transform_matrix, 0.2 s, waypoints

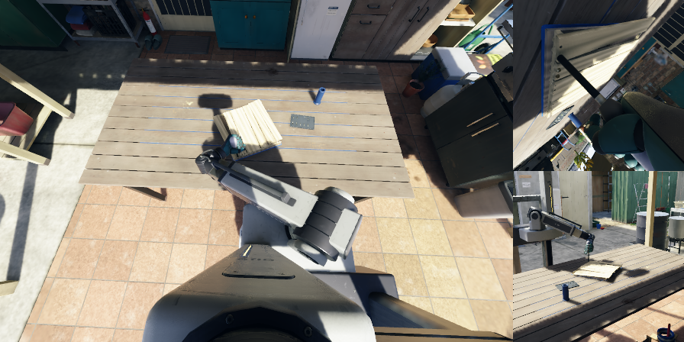R 440 233 138, 17 -98 -7, 95 19 -27, 0, tips 36 65 102, 18 32 74, 5 29 74, -8 26 69, -21 27 69. Base. Camera 8 174 883, 36 1 -93, 3 -100 0
matrix: -0.273 0.946 0.175 0.440 0.017 0.186 -0.982 0.233 -0.962 -0.265 -0.067 0.138; gripper: 0.000; thumb: 0.036 0.065 0.102; index: 0.018 0.032 0.074; middle: 0.005 0.029 0.074; ring: -0.008 0.026 0.069; little: -0.021 0.027 0.069
base: 0.000 0.000 0.000

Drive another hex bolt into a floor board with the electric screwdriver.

matrix: -0.245 0.953 0.176 0.441 -0.008 0.179 -0.984 0.234 -0.969 -0.243 -0.036 0.139; thumb: 0.034 0.070 0.099; index: 0.019 0.031 0.073; middle: 0.005 0.029 0.073; ring: -0.008 0.029 0.053; little: -0.018 0.029 0.047
